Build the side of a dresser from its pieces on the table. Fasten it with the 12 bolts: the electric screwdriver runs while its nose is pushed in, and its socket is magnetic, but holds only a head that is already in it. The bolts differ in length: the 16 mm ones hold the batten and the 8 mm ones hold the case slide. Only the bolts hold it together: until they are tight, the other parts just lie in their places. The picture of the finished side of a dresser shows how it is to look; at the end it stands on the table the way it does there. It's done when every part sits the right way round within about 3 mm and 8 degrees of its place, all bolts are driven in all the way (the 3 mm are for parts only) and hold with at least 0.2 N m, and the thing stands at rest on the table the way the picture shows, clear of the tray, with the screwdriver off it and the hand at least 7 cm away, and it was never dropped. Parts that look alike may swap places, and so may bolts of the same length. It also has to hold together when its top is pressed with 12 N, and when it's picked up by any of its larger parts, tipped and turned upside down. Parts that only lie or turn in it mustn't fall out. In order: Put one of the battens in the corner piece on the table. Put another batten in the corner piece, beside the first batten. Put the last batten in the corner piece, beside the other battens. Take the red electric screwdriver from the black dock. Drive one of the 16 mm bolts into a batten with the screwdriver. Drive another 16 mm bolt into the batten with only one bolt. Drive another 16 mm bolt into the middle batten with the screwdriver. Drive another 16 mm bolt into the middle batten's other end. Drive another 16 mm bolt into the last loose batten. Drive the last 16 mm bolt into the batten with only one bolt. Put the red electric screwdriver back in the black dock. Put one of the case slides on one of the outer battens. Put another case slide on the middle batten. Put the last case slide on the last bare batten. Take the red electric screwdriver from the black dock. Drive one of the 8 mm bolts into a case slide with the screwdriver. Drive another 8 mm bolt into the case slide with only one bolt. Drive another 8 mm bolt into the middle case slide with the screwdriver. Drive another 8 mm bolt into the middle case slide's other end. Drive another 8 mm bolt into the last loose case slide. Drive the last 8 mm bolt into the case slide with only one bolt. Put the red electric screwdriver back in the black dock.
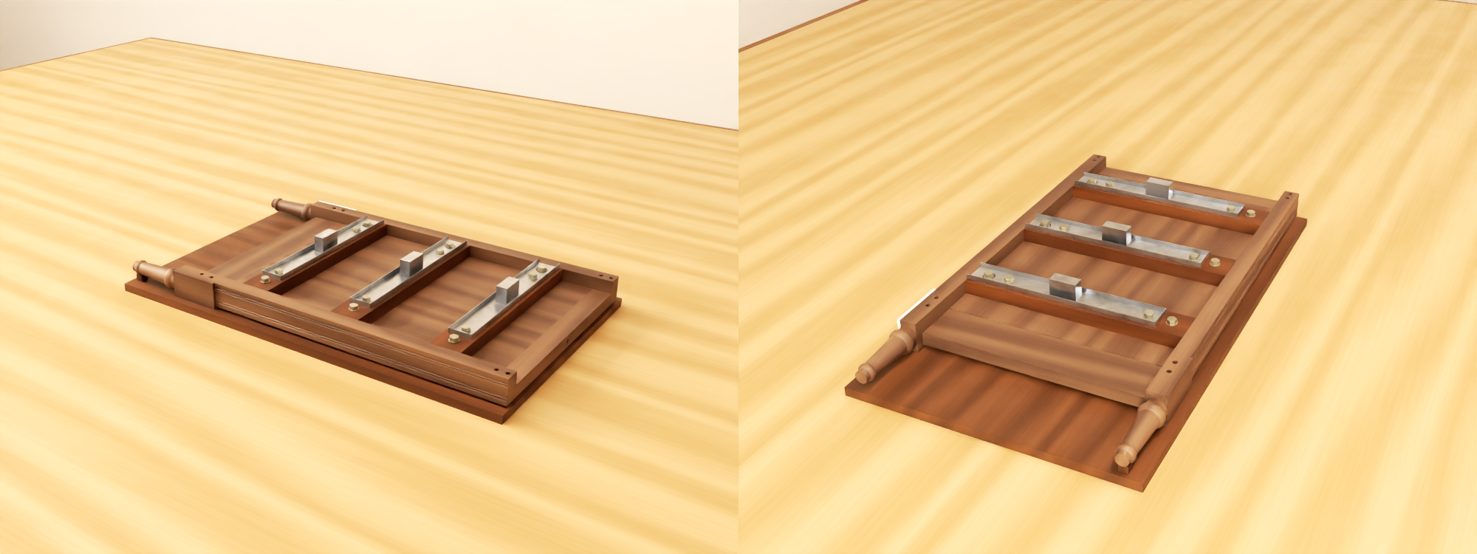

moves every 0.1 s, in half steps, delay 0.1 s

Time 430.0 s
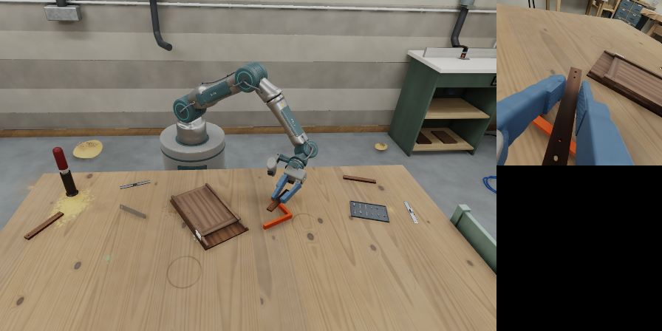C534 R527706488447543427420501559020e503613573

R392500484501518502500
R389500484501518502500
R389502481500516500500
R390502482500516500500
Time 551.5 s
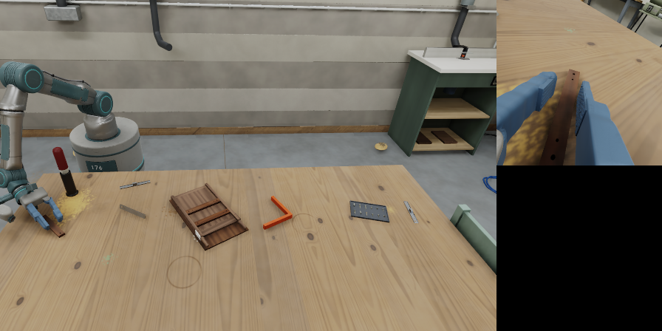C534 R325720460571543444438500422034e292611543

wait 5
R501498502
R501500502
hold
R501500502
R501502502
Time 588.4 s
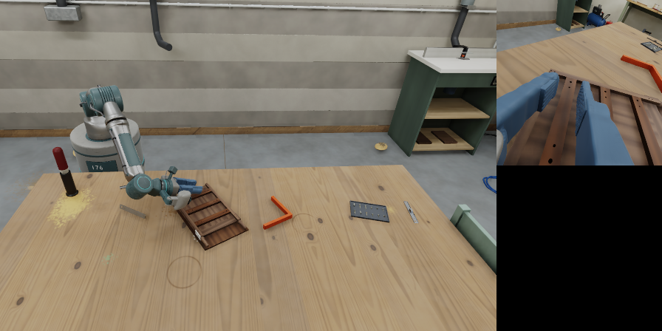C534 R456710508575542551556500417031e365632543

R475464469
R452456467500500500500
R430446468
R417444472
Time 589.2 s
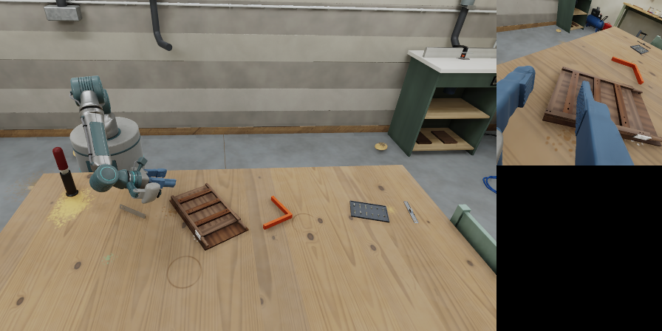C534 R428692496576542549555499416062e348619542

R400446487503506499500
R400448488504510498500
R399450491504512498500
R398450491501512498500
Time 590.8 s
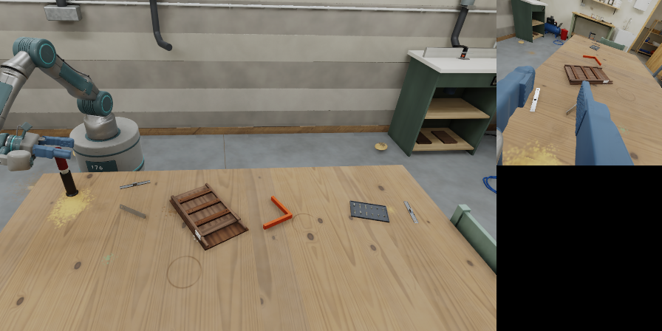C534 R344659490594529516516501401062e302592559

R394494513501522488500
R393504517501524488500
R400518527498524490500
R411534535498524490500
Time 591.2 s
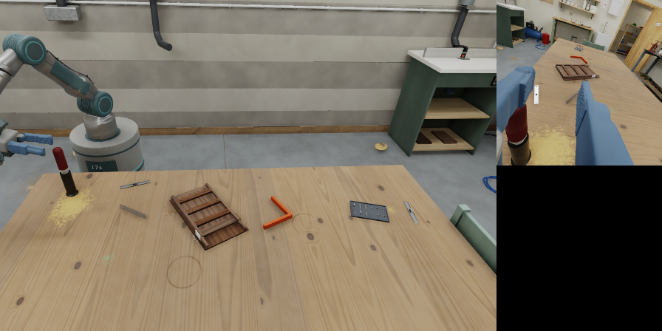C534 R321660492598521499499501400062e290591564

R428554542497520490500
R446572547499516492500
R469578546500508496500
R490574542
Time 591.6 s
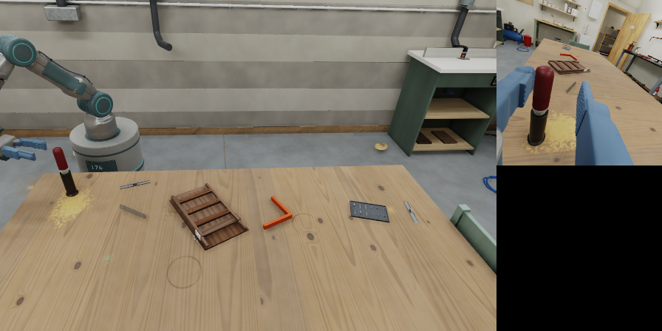C534 R307672501598514485485500401062e280594566

R505562532
R510546525
R507526517
hold
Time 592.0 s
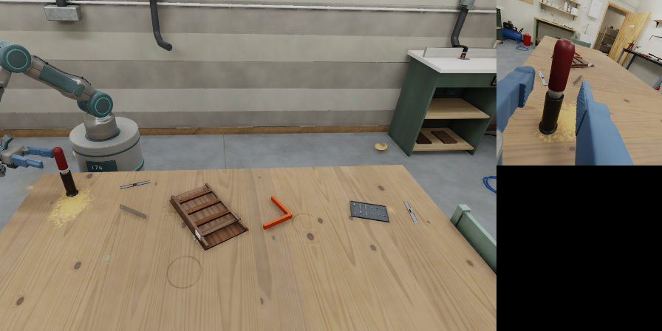C534 R307685507598514485485500401062e274599563

hold
hold
R502498502
hold
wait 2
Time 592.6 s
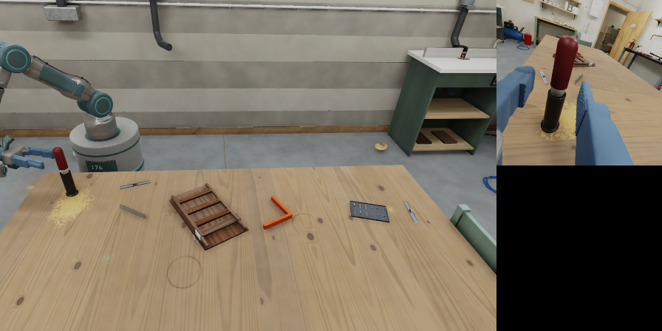C534 R307685507598514485485500401062e274599563

hold
E498500
E483503
E455508
E420514
E389520
E368524
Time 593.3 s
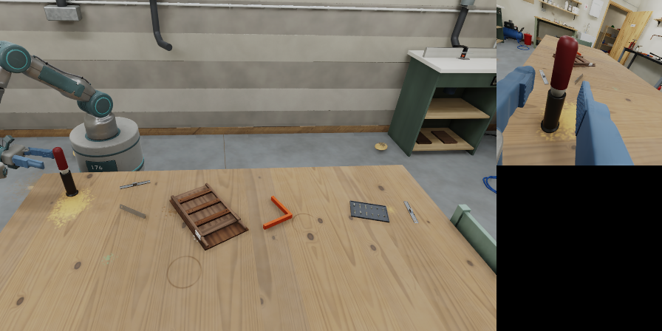C534 R307685507598514485485500401062e274599563

E361525
E369524
E392520
E427514
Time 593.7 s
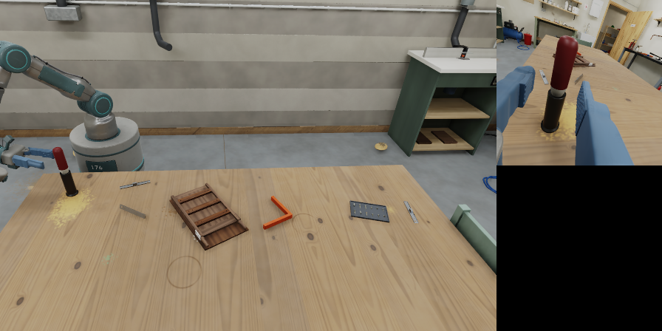C534 R307685507598514485485500401062e274599563

hold
hold
hold
hold
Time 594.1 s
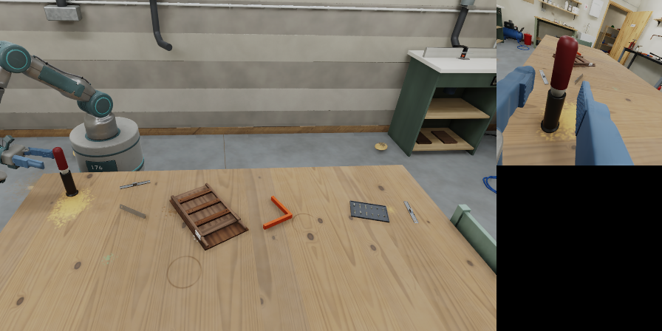C534 R307685507598514485485500401062e274599563

hold
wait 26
R507498503
R522496509
R541496514
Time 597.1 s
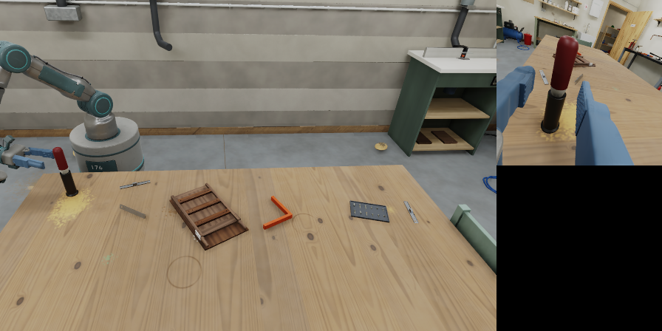C534 R308685507598514485485500401062e275599563

R554496510
R557498501
R550496498
R540496498
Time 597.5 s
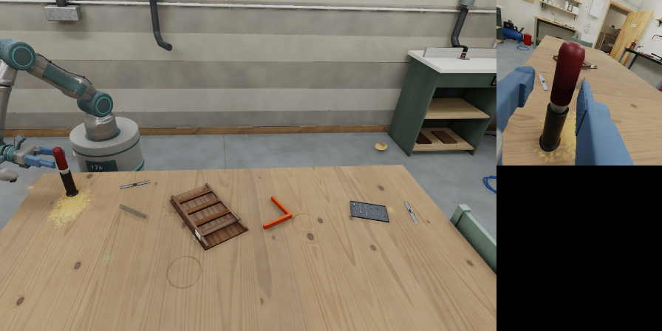C534 R318685509598514485485500401062e280596563

R531496501
R524498500
R518498501
R514498502500500500480
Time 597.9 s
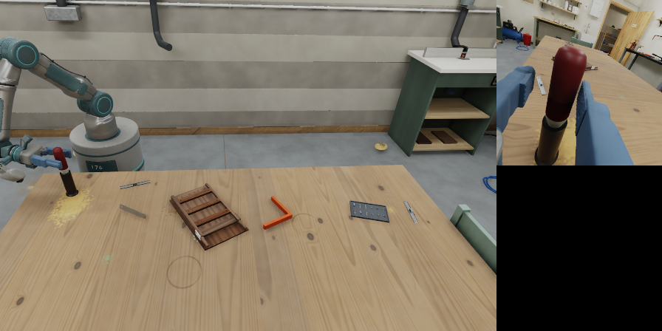C534 R325684508598514485485500401062e284595562

R509498505
R503498508500500500468
R501498508
hold
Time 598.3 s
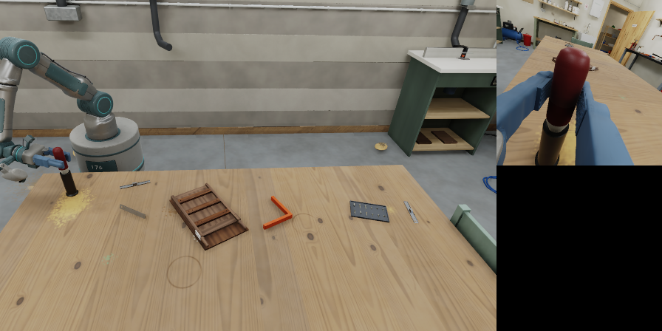C534 R326684509598514485485500401032e284594563

hold
R501498504500500500490
R501498504500500500490
R501498504500500500490
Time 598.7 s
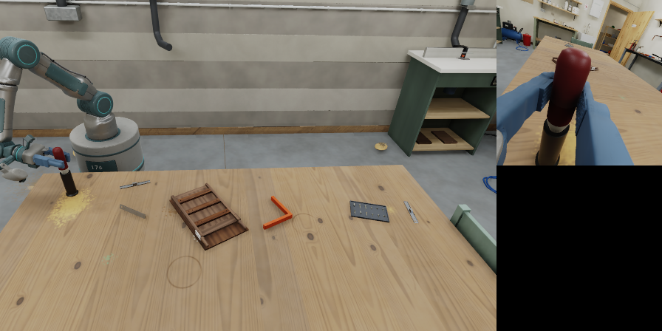C534 R326684509598514485485500401032e284594563

hold
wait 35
R503494504
R501488504
R501472504
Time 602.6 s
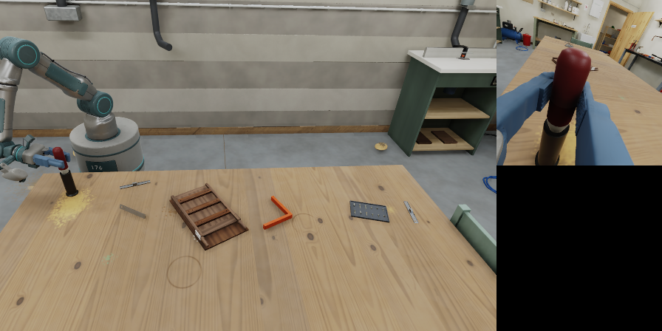C534 R326684509598514485485500401032e284594563

R500458502500500502500
R502442502
R502430502
R503418504
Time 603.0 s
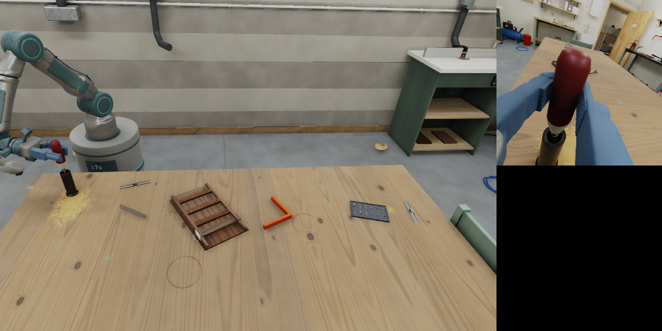C534 R325673509598515485485500401032e288588570

R500408502
R500404502
R504406501
R514436498500498500500
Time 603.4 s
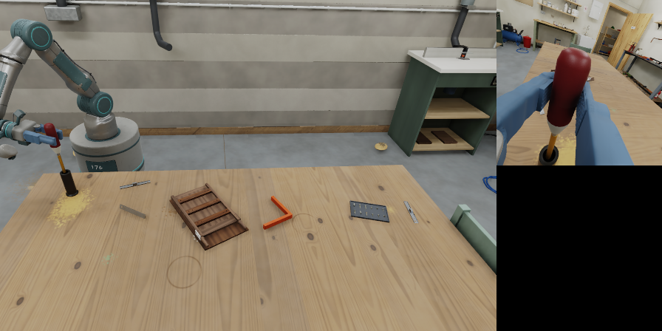C534 R325654509598515485485500401032e294580581

R527474492501496504500
R543504488501494510500
R559514488502490518500
R575520485501488524500
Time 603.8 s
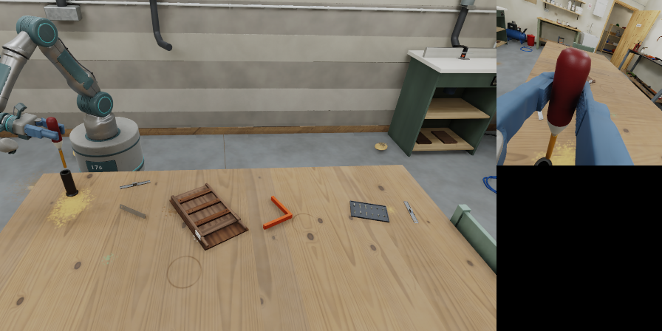C534 R334653507597522490490500401032e298579582

R587526481501486530500
R593532481500484532500
R593534482500484532500
R594538485498484532500
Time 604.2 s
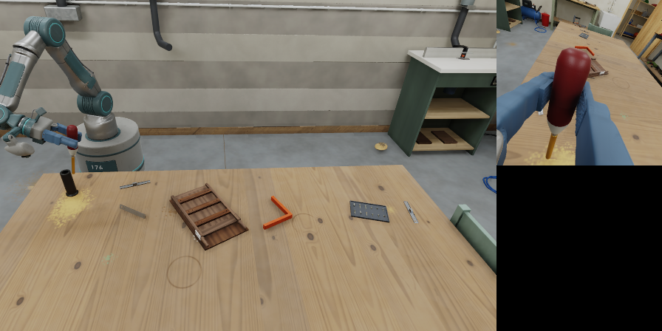C534 R352660502590543501502500400032e307579579

R594542492497484532500
R592542494496484534500
R587540493495484534500
R585542491494484534500
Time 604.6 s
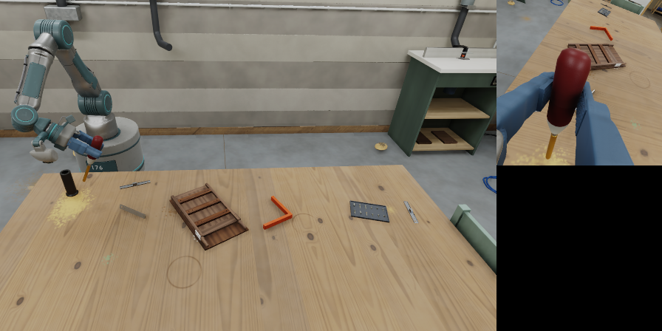C534 R372669500577563511514500401032e318580575

R584548494493484533500
R582552498492482533500
R580554500491482533500
R572552501490484531500
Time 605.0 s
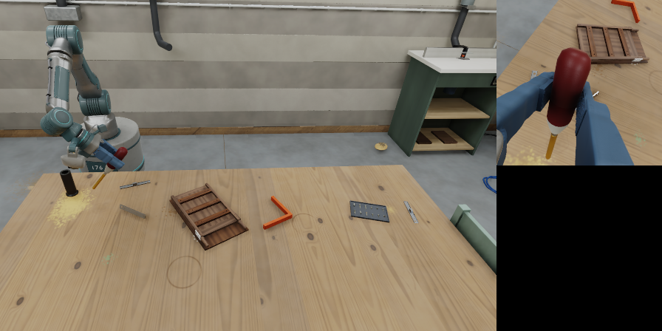C534 R390681499558580516527500404032e330585570

R560544502490486526500
R546534502491488520500
R534526499495492515500
R522516499497496509500
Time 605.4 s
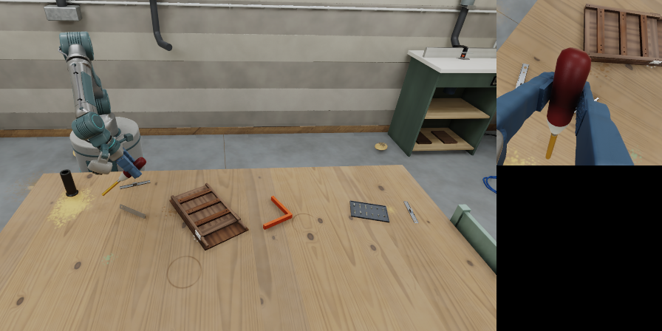C534 R400689499544589516536499407032e338588567

hold
hold
R496494500
hold
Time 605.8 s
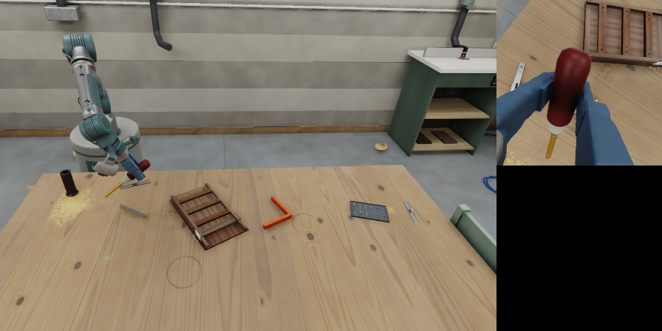C534 R402691499541590516537499407032e341590566

hold
hold
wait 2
B500503500
B500507500
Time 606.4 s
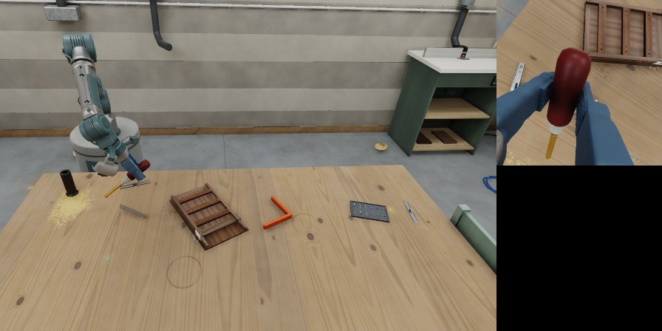C534 R402691498541590516536499407032e341590566

B501512500
B501517500
B501522500
B501527500
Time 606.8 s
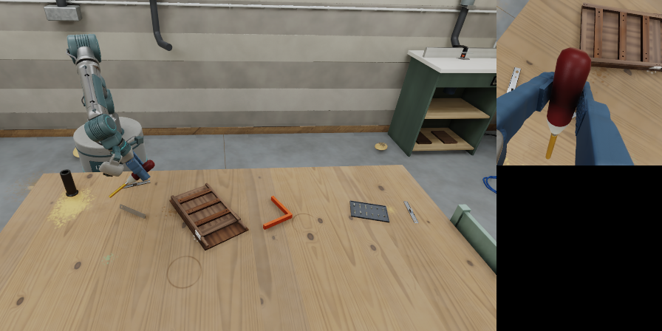C534 R408691499541590516536499407032e345590566

B502531500
B502535500
B502539500
B502544500
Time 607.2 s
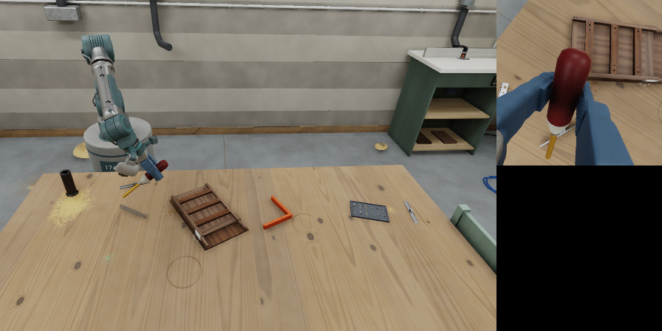C534 R423691499541590516536499407032e362590567

B502548500
B502551500
B502555500
B503558500
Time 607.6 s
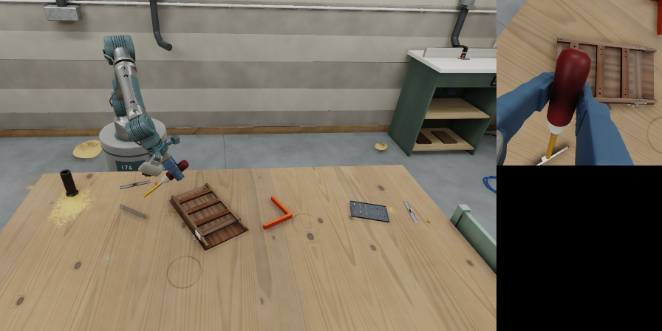C534 R444691501541590516536499407032e383590568

B503561500
B503564500
B503567500
B503569500
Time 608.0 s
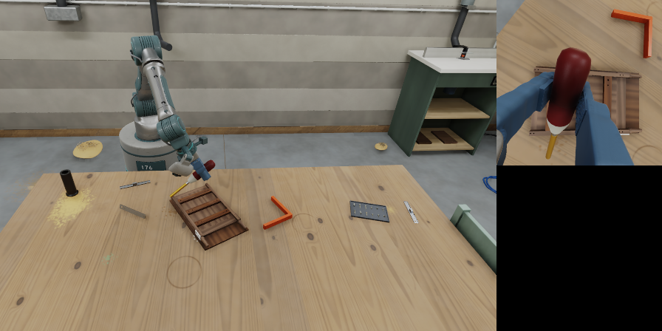C534 R471691502541590516536499407032e410590569

B503571500
B504574500
B504575500
B503576500
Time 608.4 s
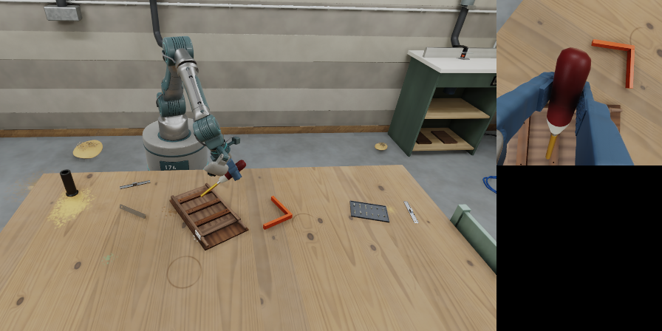C534 R502691503541590516536499407032e440590571

B503577501
B504578501
B504578500
B504578500
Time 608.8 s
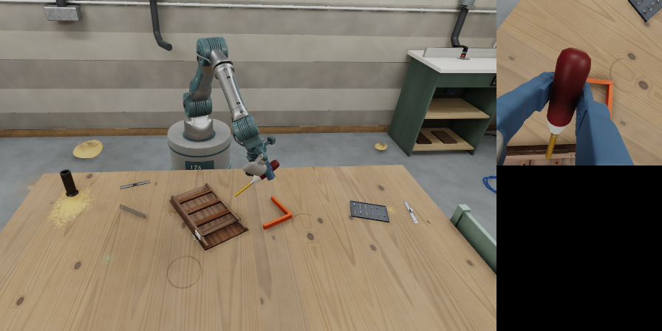C534 R535691505541590516537499407032e473590573

B503578500
B503577500
B504577500
B504576500
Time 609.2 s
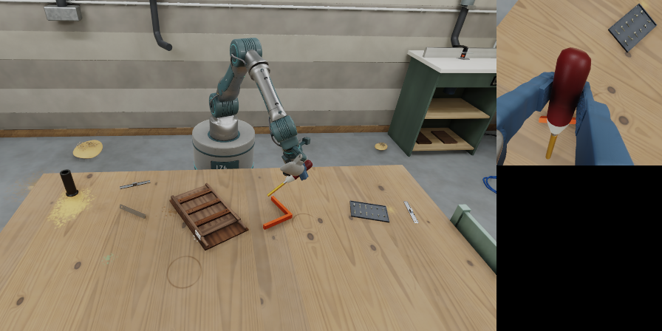C534 R567691507541590516537499407032e506590574

B504574500
B503572500
B503570500
B503568500
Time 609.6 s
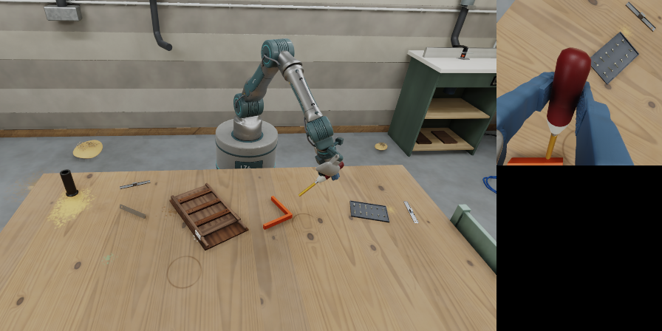C534 R598691508541590516537499407032e536590576

B503566500
B503563500
B503560500
B503557500
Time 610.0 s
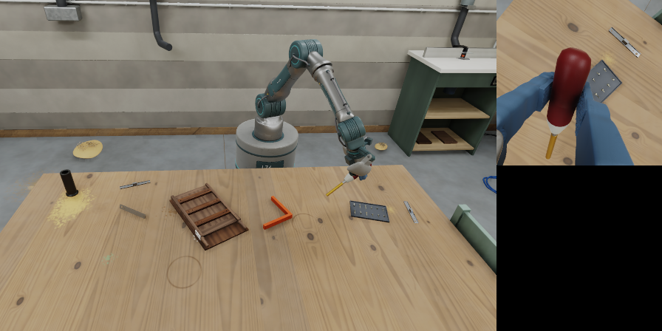C534 R624691509541590516537499407032e563590577

B503554500
B502550500
B502546500
B502542500
